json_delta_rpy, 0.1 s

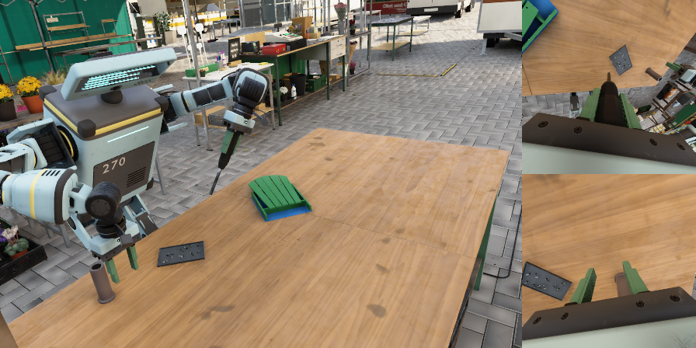R 512 -329 882, 0 0 -100, 1 -100 0, 49. L 500 132 1047, -22 -47 -86, 6 -88 47, 33. Base. Camera 1304 -733 1484, -56 72 -41, 81 58 -9

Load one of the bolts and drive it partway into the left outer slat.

{"left": {"grip": 0.00}, "base": {"forward": 1.6, "left": 16.7, "turn_left": 0.0}}
